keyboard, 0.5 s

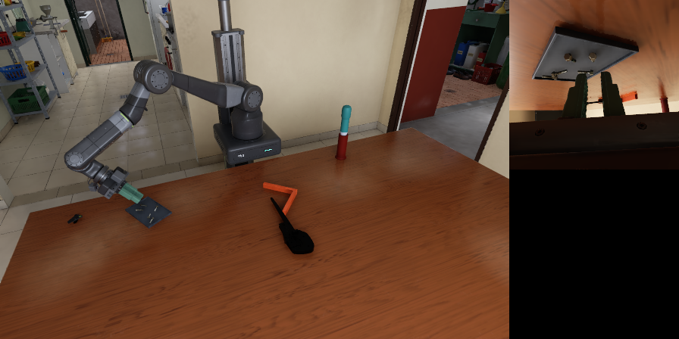R -446 661 856, 74 67 -9, 12 -1 99, 15. Base. Camera 703, -2 55 84, 100 4 0

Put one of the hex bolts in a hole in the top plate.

> f6 l1
